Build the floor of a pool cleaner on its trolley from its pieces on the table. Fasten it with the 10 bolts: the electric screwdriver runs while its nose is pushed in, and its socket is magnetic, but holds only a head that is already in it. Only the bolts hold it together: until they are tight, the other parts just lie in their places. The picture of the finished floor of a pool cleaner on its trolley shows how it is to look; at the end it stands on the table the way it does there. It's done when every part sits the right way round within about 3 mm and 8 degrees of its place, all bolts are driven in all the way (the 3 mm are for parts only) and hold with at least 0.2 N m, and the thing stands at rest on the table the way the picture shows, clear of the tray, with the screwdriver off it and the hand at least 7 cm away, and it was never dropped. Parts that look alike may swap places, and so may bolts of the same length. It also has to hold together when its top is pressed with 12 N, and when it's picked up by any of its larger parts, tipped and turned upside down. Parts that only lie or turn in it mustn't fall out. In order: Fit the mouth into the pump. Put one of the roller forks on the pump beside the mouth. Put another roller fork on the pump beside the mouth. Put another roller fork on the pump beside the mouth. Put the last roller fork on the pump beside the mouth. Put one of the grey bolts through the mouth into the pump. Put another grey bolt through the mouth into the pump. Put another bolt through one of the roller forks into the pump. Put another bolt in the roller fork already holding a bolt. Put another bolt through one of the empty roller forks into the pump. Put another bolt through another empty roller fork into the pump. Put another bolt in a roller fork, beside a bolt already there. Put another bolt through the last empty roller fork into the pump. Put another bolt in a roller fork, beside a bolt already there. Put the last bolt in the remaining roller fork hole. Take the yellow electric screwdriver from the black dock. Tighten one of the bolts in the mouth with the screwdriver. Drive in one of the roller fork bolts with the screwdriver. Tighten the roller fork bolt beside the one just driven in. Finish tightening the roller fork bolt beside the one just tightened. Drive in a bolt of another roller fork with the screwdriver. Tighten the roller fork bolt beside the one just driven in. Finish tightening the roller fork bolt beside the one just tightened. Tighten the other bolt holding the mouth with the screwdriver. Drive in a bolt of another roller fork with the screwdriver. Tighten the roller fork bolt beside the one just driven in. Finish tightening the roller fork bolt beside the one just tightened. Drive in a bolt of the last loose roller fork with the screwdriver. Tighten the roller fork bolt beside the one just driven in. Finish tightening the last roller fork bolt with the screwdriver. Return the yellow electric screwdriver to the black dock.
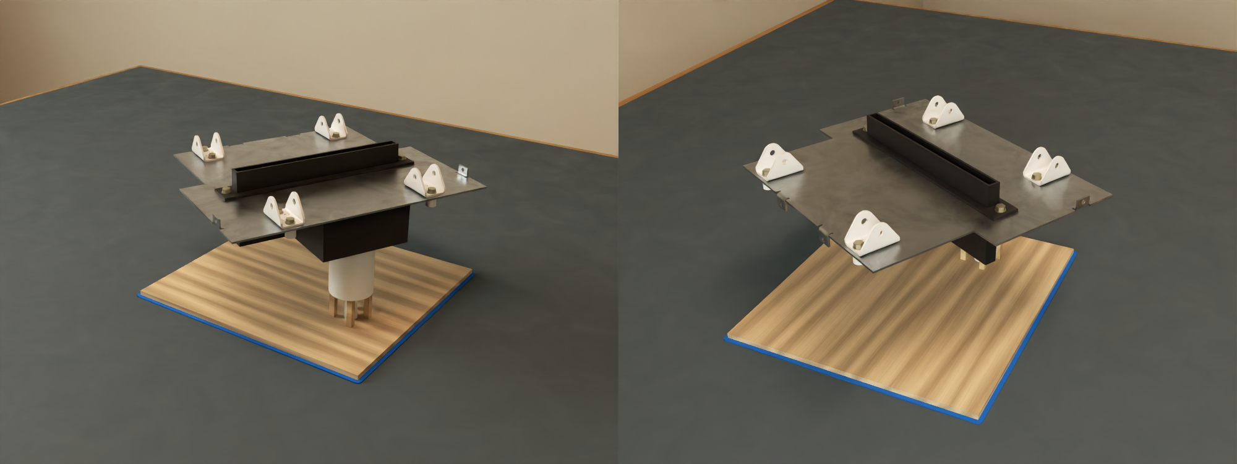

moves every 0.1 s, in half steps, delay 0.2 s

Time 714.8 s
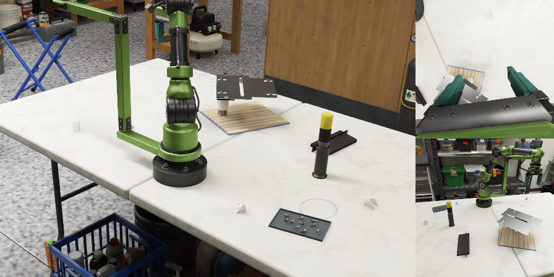C526 R477643743500600500424500565094e487589666

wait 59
R510504497500500500494
R529510491
R555518485502502501500
R580526478502502501504
R594530471502502501500
R598526469500502503500
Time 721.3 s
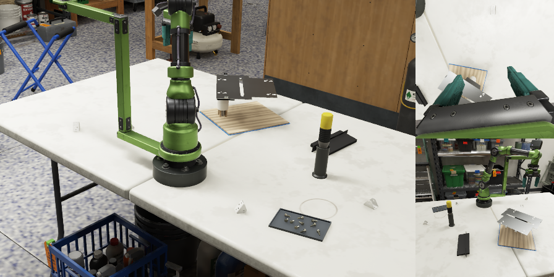C526 R491647739499600500424499565088e490588662

R601522469500502503500
R603520470502502501500
R603518470
R601518469502502501500
R598520469
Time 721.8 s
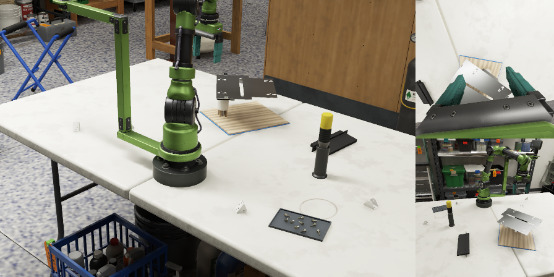C526 R518653732497600502425497566088e495586657

R601520469502502501500
R602522467502502501500
R601524469502502501500
R600528471502502501500
R599534472502502501500
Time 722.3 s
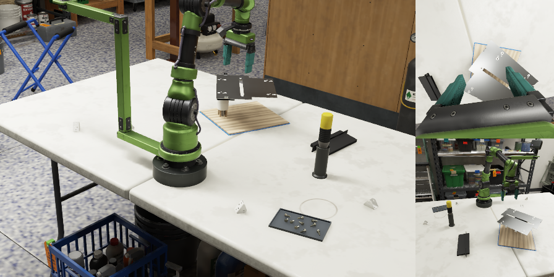C526 R542659724495600503426494568088e501588659

R596540473502502501500
R591544472502502501500
R589548472
R590552474502502501500
R592552475504502501500
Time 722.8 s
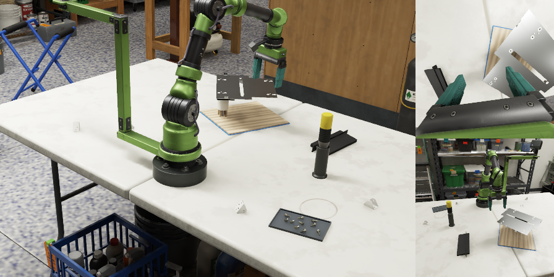C526 R570671716493600505428492569088e513593666

R592550475
R590550474502502501500
R590552474502502501500
R590552474502502501500
R591550472502502501500
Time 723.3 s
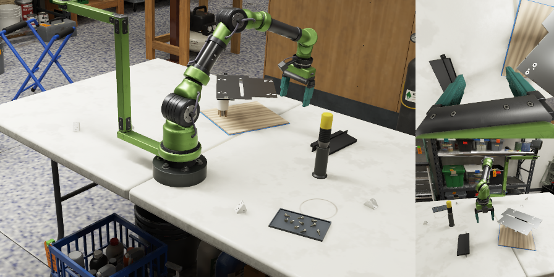C526 R593684710492599507429489570088e531604672

R591546472503502500500
R593540473503502500500
R583536476502502501500
R563538481502502501500
R537534490
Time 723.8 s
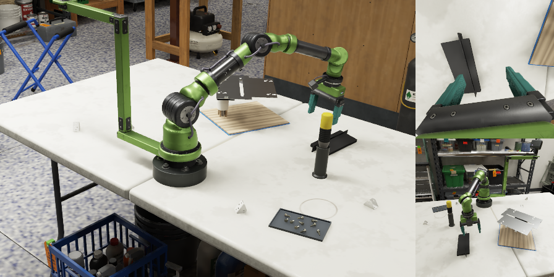C526 R618696703490599509431487571088e551625671

R517522497
R504510501501500498500
hold
hold
hold
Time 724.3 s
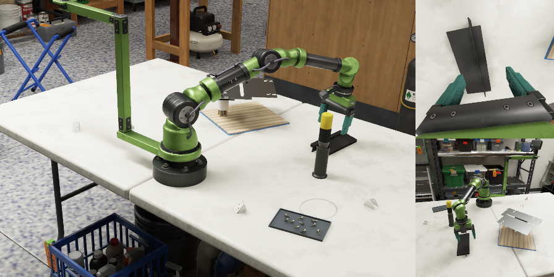C526 R622701702490599510431486571088e555632670

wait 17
R501502498
R504512491
R508524479500502500500
R508532471
R508536471500502500500
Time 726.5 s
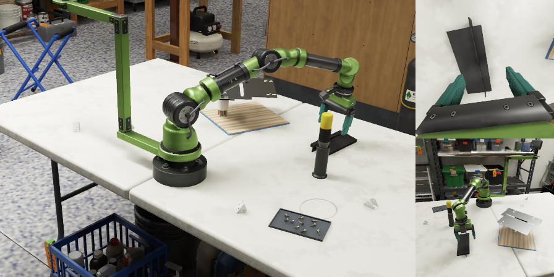C526 R622702701490599510431486571088e556632669

R506536482
R503534492
R500528500
R500520500
hold
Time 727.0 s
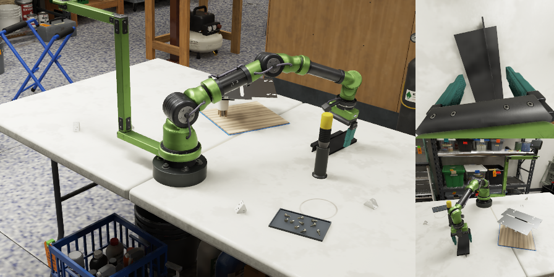C526 R624712696490599510432486572088e557635668

hold
R500500500500500500460
R500500500500500500460
R500500500500500500460
R500500500500500500460
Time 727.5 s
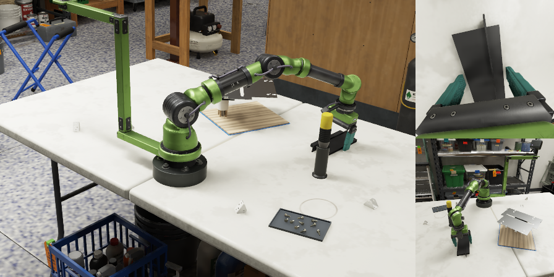C526 R624713696490599510432486572074e558636668

R500500500500500500490
R500500500500500500490
R500500500500500500490
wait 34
R500488500
R500468500
R495446504
R487432508500496500500
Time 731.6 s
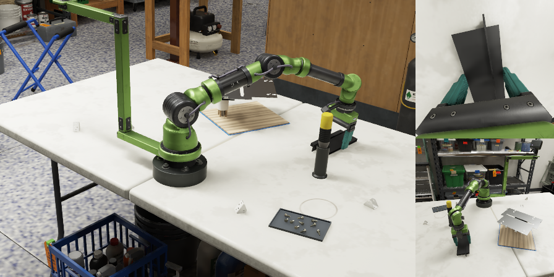C526 R624710696490599510432486572074e557634667

R472424515500490500500
R457420526500486500500e460442515
R444422534500482500500
R436430535499480502500
R428442539499480502500
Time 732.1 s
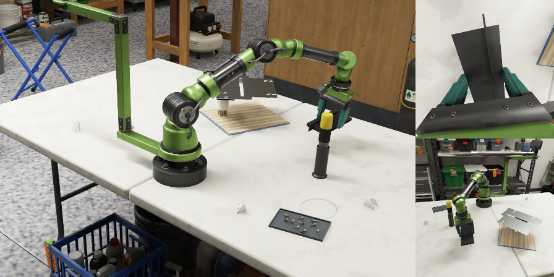C526 R613689702490599509424487563074e548620670

R420454543499480502500
R415466547500480500500
R411476552500480500500
R409482555499480502500
R409484555499478502500
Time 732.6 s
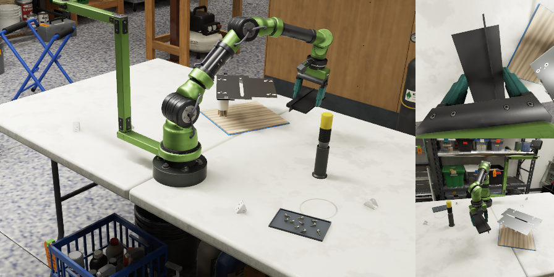C526 R591679714488599507413487548074e533606672

R408484553500480500500
R408484553502480501500
R407484554500480503500
R409484555499480502500
R407484554500480500500
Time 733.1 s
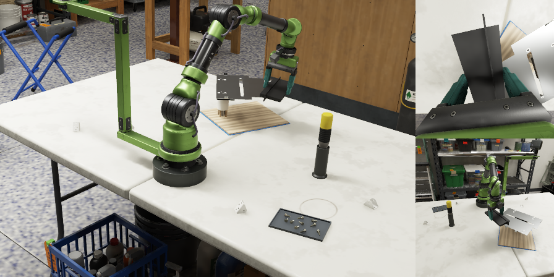C526 R566675728487599504406486530074e520599673

R407484554500480500500
R407486554500480500500
R410486554500480500500
R411488552502480501500
R412494550502480501500
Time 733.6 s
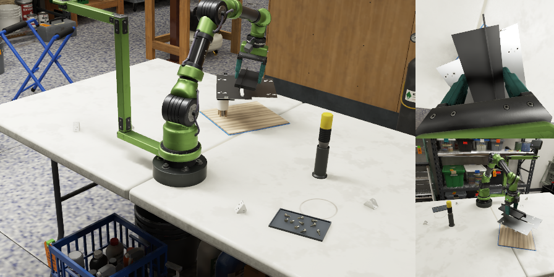C526 R541671742487599501402487512074e511597675

R421500545500482500500
R434506537500486500500
R459510523500490500500
R483512510
R498508503
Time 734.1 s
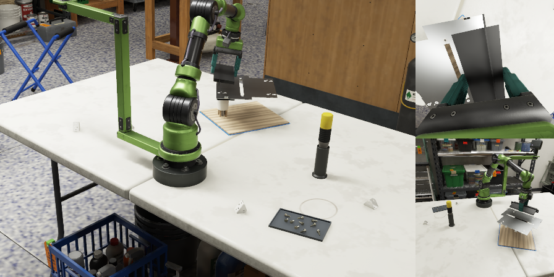C526 R524672751487599500401487499074e506598679

R500504500
hold
hold
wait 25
R502510504500502500500
R506520509
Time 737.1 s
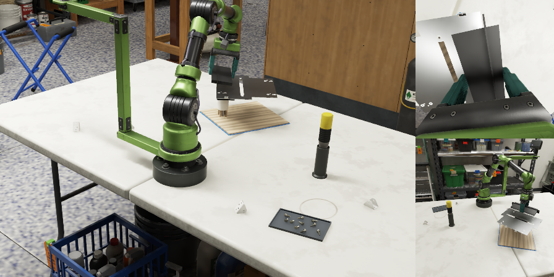C526 R524673751487599500401487499074e506598680

R506526509500502500500
R505528506500502500500
R504526505500502500500
R502524501
R500518500
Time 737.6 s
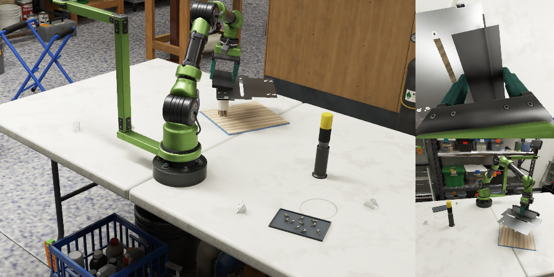C526 R525679753487599500401487501074e507601683

R500512500
hold
R500504500500500500514
hold
hold
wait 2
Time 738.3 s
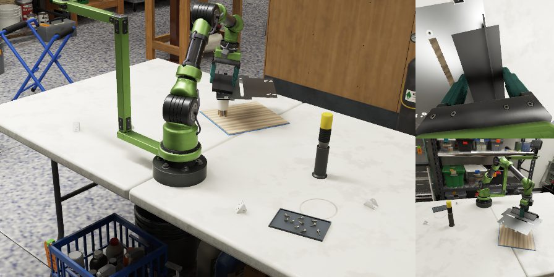C526 R525682753486599500401486501074e508601683

hold
hold
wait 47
R503486500
R502466501500500497460
R496448502500500486460
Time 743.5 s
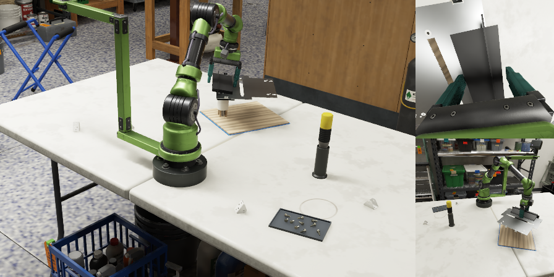C526 R525681753486599500401486501088e507601683

R490440500499500470460
R486436500498500454500
R484438501497500446500
R479450502496500443460
R473462500499500443468
